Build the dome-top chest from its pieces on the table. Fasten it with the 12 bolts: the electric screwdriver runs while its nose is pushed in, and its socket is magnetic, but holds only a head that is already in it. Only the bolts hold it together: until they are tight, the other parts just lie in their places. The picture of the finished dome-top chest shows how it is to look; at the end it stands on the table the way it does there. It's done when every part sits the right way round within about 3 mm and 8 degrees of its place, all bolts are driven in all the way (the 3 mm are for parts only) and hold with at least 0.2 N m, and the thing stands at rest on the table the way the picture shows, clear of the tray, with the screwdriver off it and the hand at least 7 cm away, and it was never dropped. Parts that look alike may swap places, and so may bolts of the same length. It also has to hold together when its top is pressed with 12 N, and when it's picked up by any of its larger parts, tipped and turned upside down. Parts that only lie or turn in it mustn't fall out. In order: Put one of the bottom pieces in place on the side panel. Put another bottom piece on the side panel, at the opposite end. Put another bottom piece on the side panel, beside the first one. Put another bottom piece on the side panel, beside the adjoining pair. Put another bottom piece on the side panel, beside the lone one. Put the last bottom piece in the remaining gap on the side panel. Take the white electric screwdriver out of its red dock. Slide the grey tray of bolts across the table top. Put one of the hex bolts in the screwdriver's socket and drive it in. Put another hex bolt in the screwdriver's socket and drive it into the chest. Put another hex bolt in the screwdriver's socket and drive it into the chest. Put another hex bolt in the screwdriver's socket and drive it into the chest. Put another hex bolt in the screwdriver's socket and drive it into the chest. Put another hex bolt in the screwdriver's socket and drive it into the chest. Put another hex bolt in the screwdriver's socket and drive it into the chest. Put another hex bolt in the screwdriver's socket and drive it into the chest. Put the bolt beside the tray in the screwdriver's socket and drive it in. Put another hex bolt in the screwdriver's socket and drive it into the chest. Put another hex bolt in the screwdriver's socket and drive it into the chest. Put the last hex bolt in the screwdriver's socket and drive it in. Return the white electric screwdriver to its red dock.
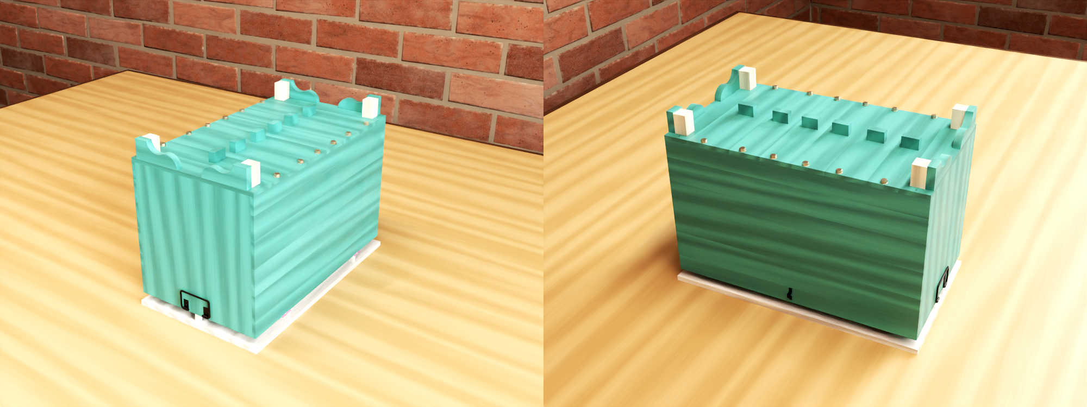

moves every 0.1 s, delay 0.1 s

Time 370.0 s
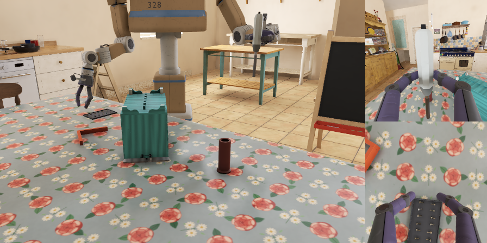C519 R371598610481594473418500558045t500469646i500530646e414537683 L568521543458499409409499542023t500520645i500481646e576524657

R502456470493479505500
R505458467492478505500
R506459465491478506500
R507462465491479507500
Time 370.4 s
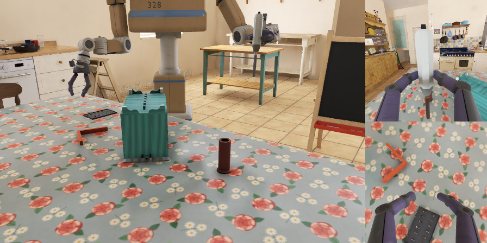C519 R373583598484590460406498534045t500469646i500531646e412537681 L568521543458499409409499542023t500520645i500481646e576524657

R507462463491479509500
R506464463492480509500
R505463462492481509500
R504464463492483509500
